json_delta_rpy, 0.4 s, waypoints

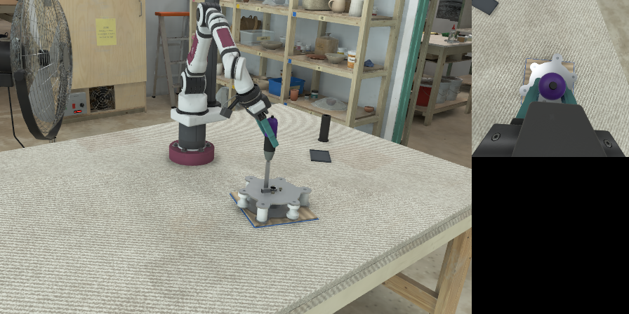R 449 -33 977, 17 47 -86, 94 -34 0, 34. Camera 1332 -920 1419, -70 60 -37, 63 77 6

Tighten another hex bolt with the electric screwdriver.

{"arm": {"position": {"x": 0.0, "y": 0.0, "z": -6.0}, "rotation": {"roll": -0.5, "pitch": 0.1, "yaw": 0.0}, "grip": 0.25}}
